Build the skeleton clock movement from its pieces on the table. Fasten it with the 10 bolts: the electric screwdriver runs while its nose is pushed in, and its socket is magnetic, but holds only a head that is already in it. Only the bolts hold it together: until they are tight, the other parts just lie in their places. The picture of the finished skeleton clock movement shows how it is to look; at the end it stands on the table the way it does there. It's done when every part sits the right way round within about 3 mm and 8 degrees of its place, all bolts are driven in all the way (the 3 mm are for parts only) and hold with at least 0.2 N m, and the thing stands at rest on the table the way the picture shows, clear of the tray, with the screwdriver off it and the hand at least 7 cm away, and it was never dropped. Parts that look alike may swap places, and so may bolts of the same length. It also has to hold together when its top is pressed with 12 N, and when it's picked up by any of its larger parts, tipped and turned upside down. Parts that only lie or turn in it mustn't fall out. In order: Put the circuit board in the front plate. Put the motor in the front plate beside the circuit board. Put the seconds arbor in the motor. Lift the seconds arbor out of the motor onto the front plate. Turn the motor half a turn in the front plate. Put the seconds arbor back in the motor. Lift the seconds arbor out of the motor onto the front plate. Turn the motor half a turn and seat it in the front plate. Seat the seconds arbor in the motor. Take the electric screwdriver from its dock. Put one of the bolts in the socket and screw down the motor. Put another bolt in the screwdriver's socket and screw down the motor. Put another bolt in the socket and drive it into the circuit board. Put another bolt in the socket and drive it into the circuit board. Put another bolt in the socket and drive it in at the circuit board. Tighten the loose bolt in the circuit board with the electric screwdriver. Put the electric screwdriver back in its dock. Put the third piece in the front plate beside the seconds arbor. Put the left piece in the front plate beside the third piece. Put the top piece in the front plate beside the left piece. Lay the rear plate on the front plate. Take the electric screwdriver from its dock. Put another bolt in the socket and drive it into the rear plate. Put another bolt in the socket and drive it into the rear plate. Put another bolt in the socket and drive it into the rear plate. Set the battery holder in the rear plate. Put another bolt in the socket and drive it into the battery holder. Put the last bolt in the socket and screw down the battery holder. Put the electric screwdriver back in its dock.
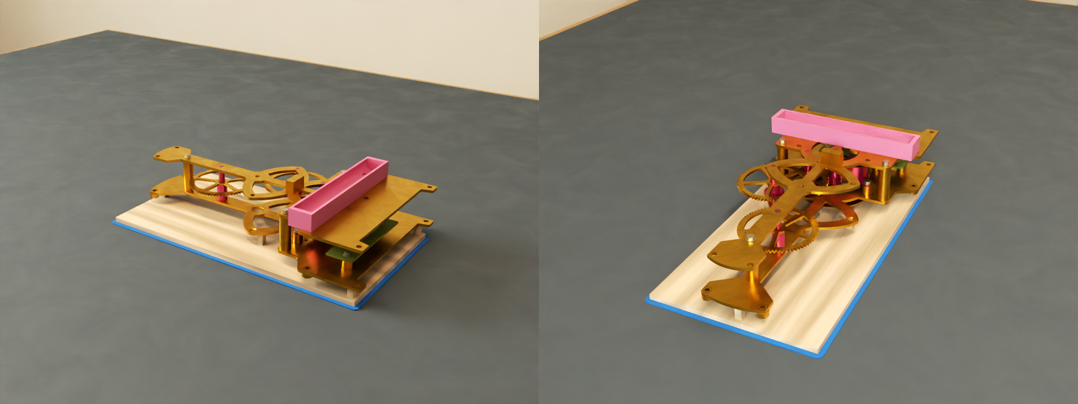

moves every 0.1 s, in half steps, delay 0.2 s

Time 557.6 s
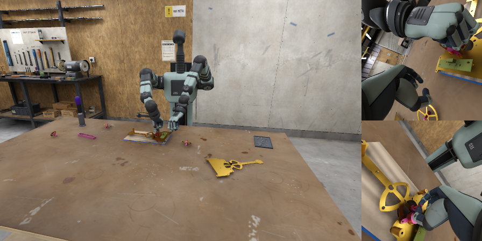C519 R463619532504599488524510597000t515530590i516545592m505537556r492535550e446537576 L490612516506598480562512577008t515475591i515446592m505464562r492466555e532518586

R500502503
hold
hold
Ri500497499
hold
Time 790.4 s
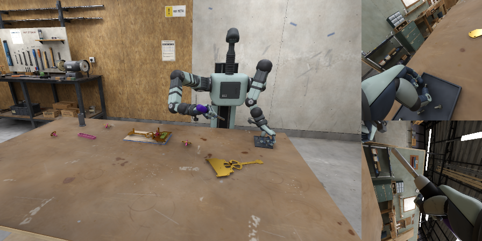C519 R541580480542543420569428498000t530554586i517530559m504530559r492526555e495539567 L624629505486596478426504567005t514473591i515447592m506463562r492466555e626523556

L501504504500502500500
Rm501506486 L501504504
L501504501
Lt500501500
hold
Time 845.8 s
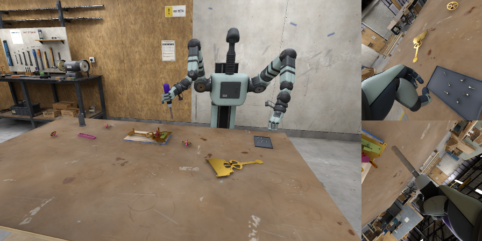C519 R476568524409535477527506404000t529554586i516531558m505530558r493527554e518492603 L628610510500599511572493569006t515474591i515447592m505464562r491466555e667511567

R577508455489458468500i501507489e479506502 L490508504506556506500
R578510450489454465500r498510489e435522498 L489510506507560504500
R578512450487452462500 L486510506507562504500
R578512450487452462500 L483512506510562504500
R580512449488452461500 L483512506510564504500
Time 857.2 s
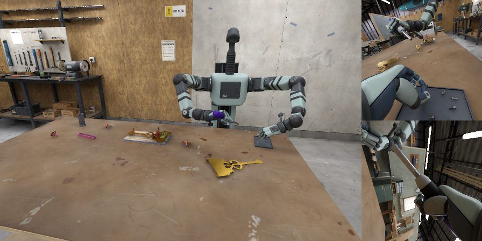C519 R562588480542542420567426496000t530554586i517531558m504530557r492527554e500545562 L617620514470579554592509538000t515468590i516457592m505462553r491464547e678547553

R514504503i500507490 L499496501508474500500
R514506503r500511490 L500496503508474500500
R516504504 L500494503508476500500
R514502505 L499494501510476498500
R516502504 L497494500510474498500
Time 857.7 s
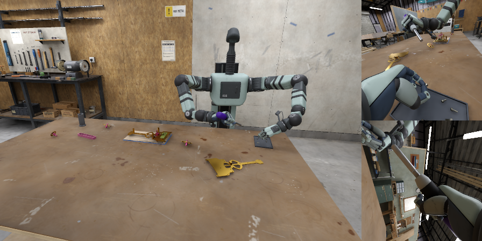C519 R567590480542542419567426496000t529554586i516531558m504530557r493527554e502546560 L616619514458574552581504559000t515468590i516457592m505462553r491464547e684545557

R514504503m501508493 L499494501508474500500
R514502503i501507490 L499494501508476500500
R516502504 L499494501508476500500
R517502502m500508492 L499494501510476498500
R514504503 L499494501508476497500
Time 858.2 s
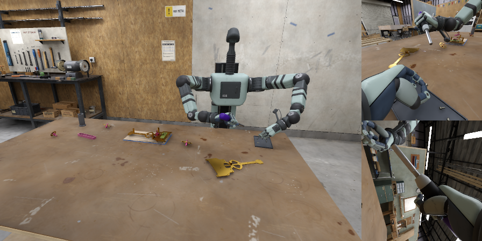C519 R571591480542542420567426496000t529554586i516531558m505530558r493527554e504547558 L615617513447570547565497576000t515468590i516457592m505462553r491464547e688544560

R514504503r498510490 L497496503507476498500
R517504502 L497496503508474500500
R517502502 L497494503508474500500
R516502504 L497494503508476500500
R516504504 L497494503510476498500
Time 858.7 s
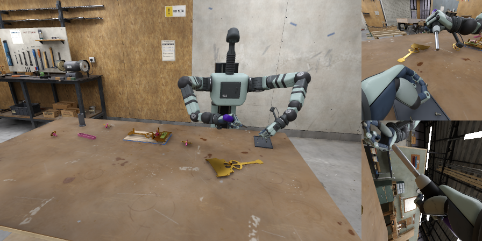C519 R576593480542542420567426496000t529554586i516531558m505530558r492527554e507548557 L614616513436567539543489590000t515468590i516457592m505462553r491464547e692542564

R516504504i502507490 L497494503510474498500
R513504504 L497494503508474500500
R514504505 L496492501508476500500
R516504504r500511490 L496494501510476498500
R514504503 L494496503510476498500
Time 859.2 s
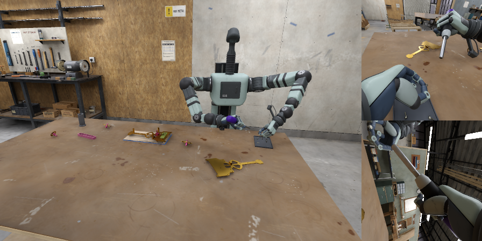C519 R580595480542542420567426496000t529554586i517531558m505530558r492527554e510550555 L613615512429564529521480596000t515468590i516457592m505462553r491464547e693540566

R513504501 L494496503508476500500
R511502503m499508492 L494494503508474500500
R513502504i501507490 L496494504508474500500
R514502505e506514497 L496494504508476497500
R514504505 L496494501508476497500
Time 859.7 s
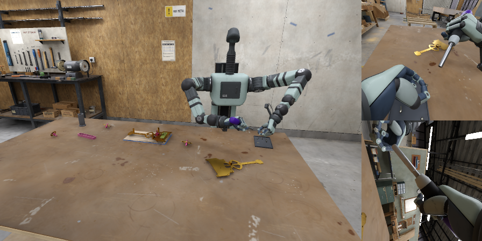C519 R584597480542542420567426496000t530554586i517531558m504530557r493527554e512551554 L612614512424563517498472596000t515468590i516457592m505462553r491464547e693537567

R511508508503500500500 L496496501510476498500
R513506510i500508491r498510490 L494494503508478500500
R512506511 L496494504507480498500
R509502508m500508492 L497494503506482500500
R506502508 L497496503506486500500
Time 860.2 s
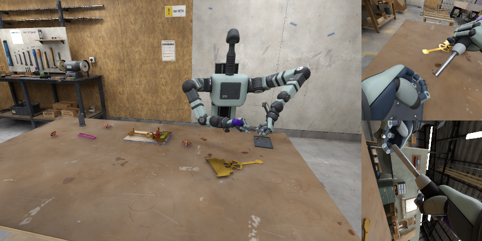C519 R588599482542543420567426495000t529554586i516531558m504530558r492527554e514553554 L611613512422563506478465591000t515468590i516457592m505462553r491464547e690534567

R504500507i501507490 L497498503504488499500
R504498507m501508491 L497496503503492500500
R503498506 L497498503503494500500
L499498501501494499500
Rm500508492r500511490
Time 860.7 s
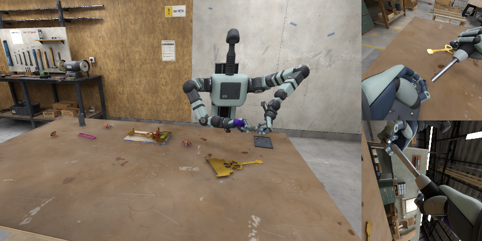C519 R589600483542543420567426495000t529554586i516531558m505530557r492527554e514554553 L611613512422562501471462588000t515468590i516457592m505462553r491464547e688532566

hold
Ri502507490
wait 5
Ri501507490
hold
Rr498510490
hold
hold
hold
Ri500507490
hold
hold
hold
Rr500511490
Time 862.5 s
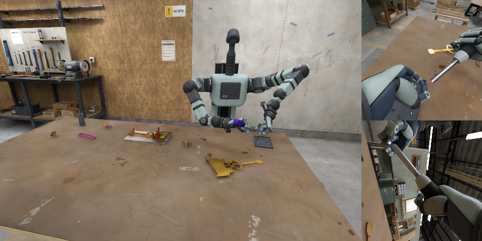C519 R589600483542543420567426495000t529554586i516531558m505530557r493527554e514554553 L611613512422563500469462587000t515468590i516457592m505462553r491464547e688532566

hold
hold
Ri501507490
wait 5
R501498504
R507502507
R510506507i502507491r498510490
R507506507
R503502506
R503500506 L499496501
R503498506
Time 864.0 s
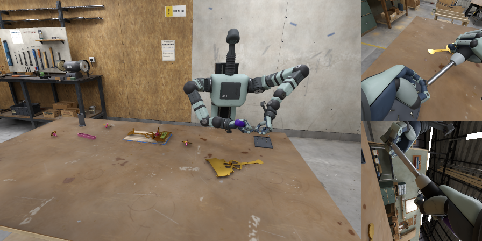C519 R591601483542543420567426495000t529554586i517531558m505530557r492527554e516555553 L611613512422563500469462587000t515468590i516457592m505462553r491464547e688532566

R503496506
R501496504i501507490 L500498503
R500498506
R497500506m499508493r500511490
hold
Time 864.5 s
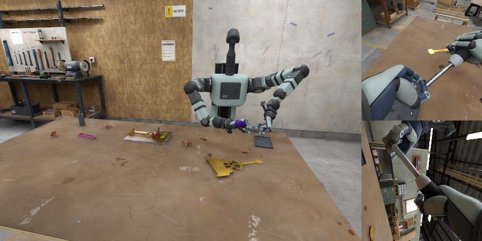C519 R591601484542543420567426495000t529554586i517531558m505530557r492527554e516555553 L611612512422563500469462587000t515468590i516457592m505462553r491464547e688531566

R499500504
R497502503
Ri500507490m500508492
R499500501
R500498500
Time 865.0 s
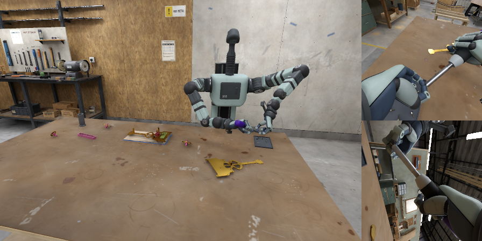C519 R591602484542543420567426495000t529554586i517531558m504530558r493527554e516555553 L611613512422563500469462587000t515468590i516457592m505462553r491464547e688532566

R503496500
R503494500
R501494501m501508492
R500494503r498511490
R500494506
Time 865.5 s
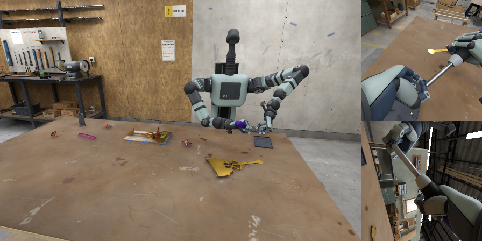C519 R592602483542543420567426495000t529554586i516531558m504530557r493527554e516555553 L611612512422563500469462587000t515468590i516457592m505462553r491464547e688531566

hold
R497496506i501507491
R497498506
R494498506
R496500504m500508492
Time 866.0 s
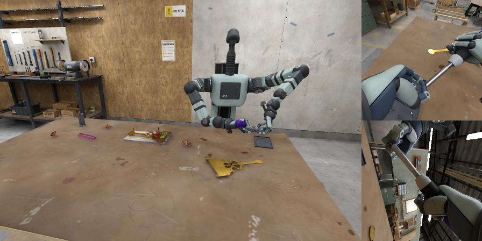C519 R591601484542543420567426495000t529554586i516531558m505530557r492527553e516555553 L611612512422563500469462587000t515468590i516457592m505462553r491464547e688531566

hold
R499500501r500511490
Ri502507490
R499498501
hold
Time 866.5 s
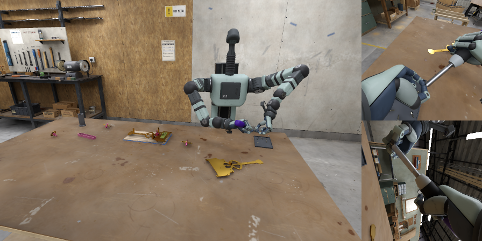C519 R591602484542543420567426495000t529554586i517531558m505530557r492527554e516555553 L611612512422563500469462587000t515468590i516457592m505462553r491464547e688531566

R501496501i501507490
hold
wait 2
Rr498511491
Rm499508492
Ri500507490
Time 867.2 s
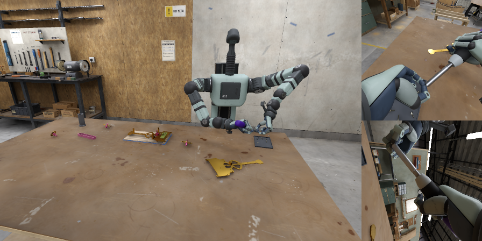C519 R591602484542543420567426495000t529554586i517531558m505530557r493527554e516555553 L611612512422563500469462587000t515468590i516457592m505462553r491464547e688531566

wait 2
Rr499510490
hold
Ri501507490
Rm501508492
hold
R497498503
hold
R497496503
hold
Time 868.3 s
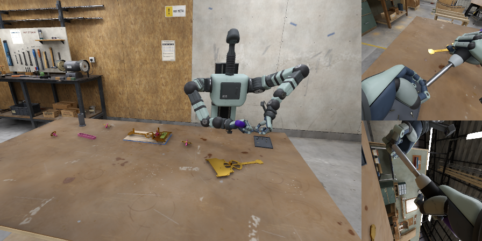C519 R591602484542543420567426495000t529554586i517531558m505530557r492527554e516555553 L611612512422563500469462587000t515468590i516457592m505462553r491464547e688531566

hold
Rr500510490
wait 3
Ri501507490
hold
R500496503m499508492
R501496501r499510490
hold
L500500503t501494497i502507496
Lt499500500i500501500
Lt500501500i500499500
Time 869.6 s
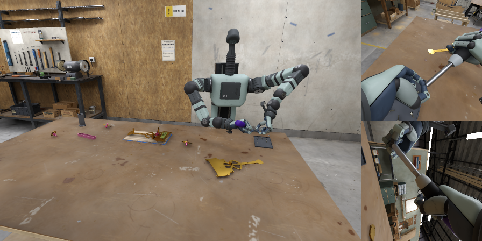C519 R591601484542543420567426495000t529554586i517531558m504530557r493527554e516555553 L611612512422563500469462587000t515468590i516457592m505462553r491464547e688531566

hold
R500496503500498500500m501508491r499510490 Lt500501500i500498500
Lt500502500
Lt500505500i499495500m500500501r500500501
Rm500508492 L499498501i499494500m500501504r500501504
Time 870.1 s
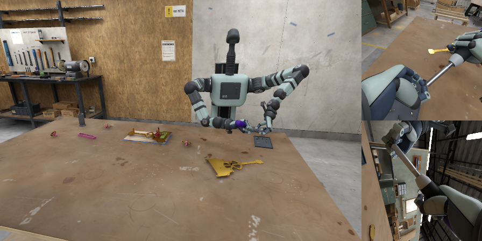C519 R591601483542543420567426496000t529554586i517531557m505530557r492527554e516555553 L611613512422563500469462587000t515469590i516456592m505462553r491464547e688532566

R500496503 Lt500502500m500502506r500502505
Lm500501503r500502506
Lt500499500m500500502
Lm500500502
Rr498510490 Lt500499500r500500501
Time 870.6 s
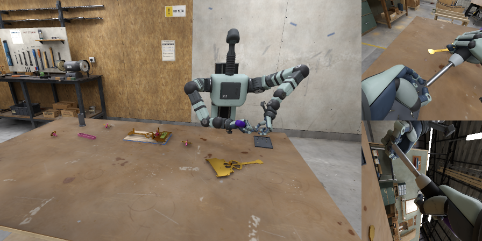C519 R592601483542543420567426496000t529554586i517531557m505530557r492527554e516555553 L611613512422563500469462587003t514473590i515450592m505463558r491466554e688532566

Lm500500502
Lm500500502
hold
Lm500500502
hold
Rr500510490
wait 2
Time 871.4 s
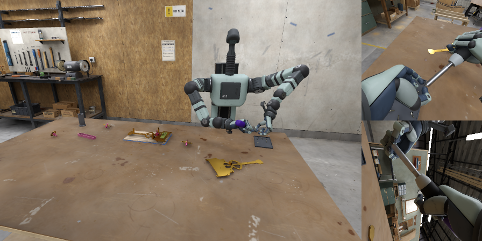C519 R592601483542543420567426496000t529554586i517531557m505530557r492527553e516555553 L611613512422563500469462587002t515472590i515450592m506464562r491466555e688532566

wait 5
Rm500508493
hold
hold
R497496503 Lt500501500i500498499
R489486495 L501498501499502499500t500502500
R474472486501502501500 L504496501497504494500
R459456488501506504500 L508494500497506489500
R445446497504512510500i502507490 L511494500497508486500
R427452513506524517500r499511490 L513494501495510485500
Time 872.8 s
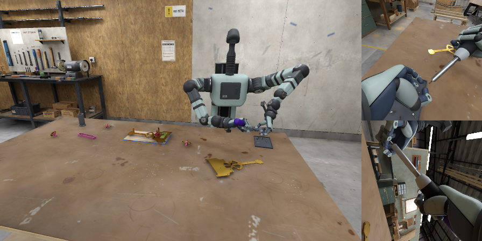C519 R587596481540544419568427495000t529554586i517531557m505530557r492527553e513550554 L612612511425566502470464588005t514473590i515448591m506464562r491466555e687530566

R417466529509532522500 L511492503495510485500
R409478534512536525500i501507490 L510492501495510485500
R406480534512538528500e460428559 L511492497495510485500
R409482532512538528500m500508492 L513492498495510485500
R412480531512540528500 L513494501495510482500
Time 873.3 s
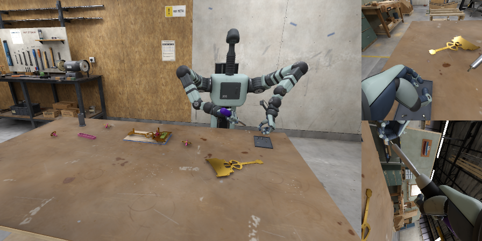C519 R561588488503556417576445466000t529554586i517531557m505530557r492527553e502529567 L616611511437577505475473593005t514474590i515448591m506464562r491466555e685526567

R412482534510540527500 L511494500495510482500
R412484534510538527500 L510492498495510485500
R410488530513538527500 L511492500495510485500
R406486529512540528500 L513492498495510485500
R403484529512540528500i500507490r499511491 L513492498495510485500
